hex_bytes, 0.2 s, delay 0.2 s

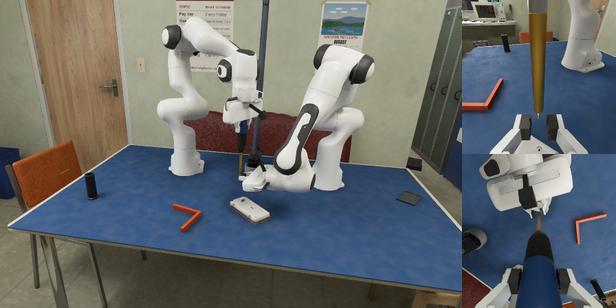R 53 334 1145, 0 100 0, -64 0 -77, 37. L 65 541 1141, -90 13 42, 42 0 91, 16. Camera 681, 1 36 93, 100 -2 0

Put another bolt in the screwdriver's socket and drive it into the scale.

7E97F99217FC80A802A9E74E79872A79E66582ACB3
